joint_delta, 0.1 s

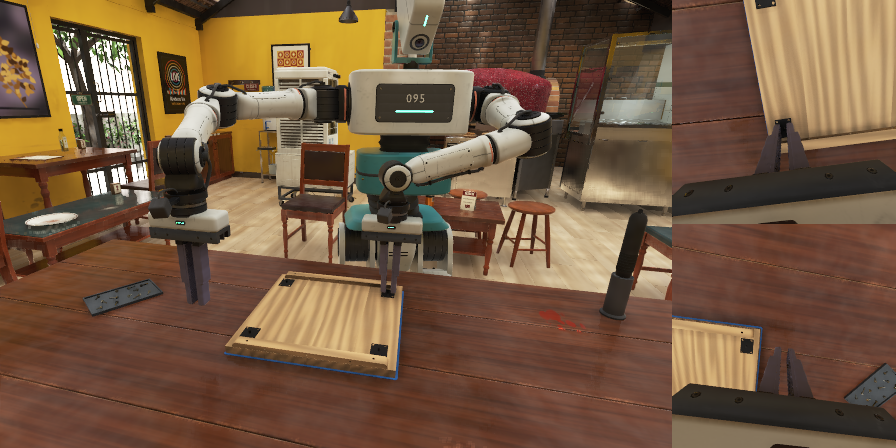R joints 90 55 -107 63 -82 75 21, 533 -470 97, 0 0 -100, -25 -97 0, 11. L joints 80 -4 -105 82 -99 74 75, 383 -86 36, 1 0 -100, -23 -97 0, 11. Torso joints 374. Base. Camera 1149 -231 440, -95 3 -31, 3 100 1

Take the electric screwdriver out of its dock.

R503501500502499503501500 L521508508519516510502500 T498 B500500500
